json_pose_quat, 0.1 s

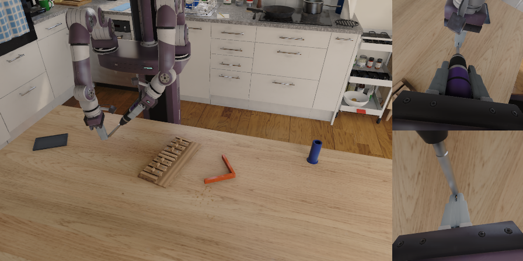R 460 -38 88, -6 16 -99, 94 35 0, 2. L 414 89 200, 24 -66 -71, -94 -34 0, 35. Base. Camera 1396 602 876, -79 -19 -58, -23 97 0
{"right": {"position": [0.460, -0.038, 0.088], "rotation": [0.071, -0.570, -0.817, -0.048], "gripper": 0.002}, "left": {"position": [0.414, 0.089, 0.200], "rotation": [0.219, 0.758, -0.531, 0.311], "gripper": 0.035}, "base": [0.000, 0.000, 0.000]}

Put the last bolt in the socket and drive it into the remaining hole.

{"right": {"position": [0.458, -0.038, 0.089], "rotation": [0.071, -0.570, -0.817, -0.049], "gripper": 0.000}, "left": {"position": [0.414, 0.088, 0.201], "rotation": [0.221, 0.757, -0.530, 0.312], "gripper": 0.026}}
